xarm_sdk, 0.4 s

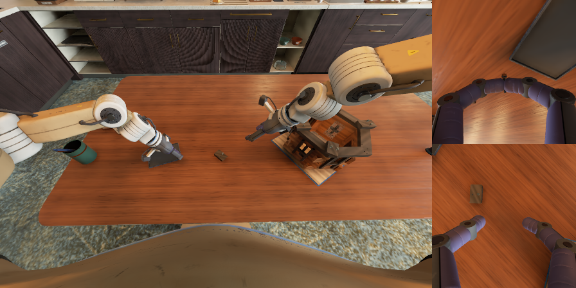R 432 -140 182, 35 35 -87, 71 -71 0, 48, tips 0 -33 146, 0 32 146. L 415 161 53, 15 -34 -93, 69 71 -14, 0, tips 0 7 130, 0 -6 130. Base. Head 0 55. Camera 94 0 594, 57 0 -82, 0 -100 0
right.set_servo_cartesian([431.6, -140.4, 181.6, 179.9, -29.4, 45.2])
right.set_gripper_position(324)
right.move_thumb(0.0, -32.6, 145.6)
right.move_index(0.0, 32.1, 146.2)
left.set_servo_cartesian([415.2, 160.8, 52.9, -171.2, 20.2, 138.6])
left.set_gripper_position(0)
left.move_thumb(0.0, 7.1, 129.6)
left.move_index(0.0, -5.7, 130.3)
base.move(0.0, 0.0, 0.0)
head.move(0.0, 55.1)

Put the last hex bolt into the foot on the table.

right.set_servo_cartesian([431.7, -140.3, 181.6, 179.8, -29.4, 45.2])
right.set_gripper_position(327)
right.move_thumb(0.0, -32.7, 145.6)
right.move_index(0.0, 32.6, 146.2)
left.set_servo_cartesian([417.7, 125.0, 54.6, -156.3, 17.3, 170.6])
left.move_thumb(0.0, 5.0, 128.5)
left.move_index(0.0, -0.8, 128.2)
base.move(0.0, 0.2, 0.0)
head.move(0.1, 55.1)
